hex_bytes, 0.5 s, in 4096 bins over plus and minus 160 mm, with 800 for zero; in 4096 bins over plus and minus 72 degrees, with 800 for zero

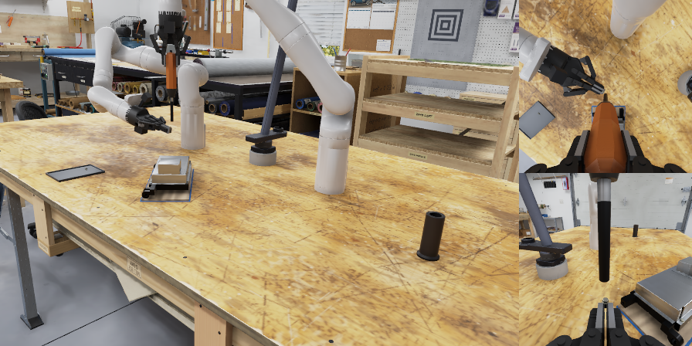R -319 324 1464, 87 23 -43, -44 0 -90, 2. L -290 87 1452, 0 100 0, 99 0 11, 32. Camera 1203, 1 31 95, 100 -5 0

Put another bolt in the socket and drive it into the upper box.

7ED7E384F800800800FFF800800800800800800FEB
